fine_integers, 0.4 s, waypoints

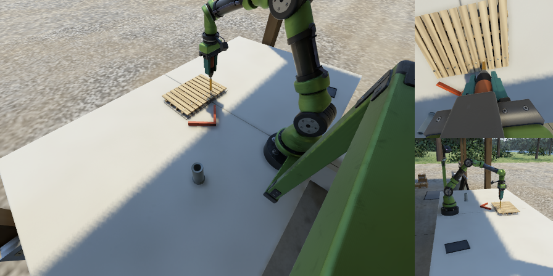R 481 -80 916, -1 -1 -100, -3 -100 1, 33. Camera 29 445 1297, 40 -44 -80, -74 -67 0
48075,-7957,91649,31265,-452,-78,3319

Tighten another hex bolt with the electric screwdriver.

48115,-7915,91422,31272,-438,-33,2320
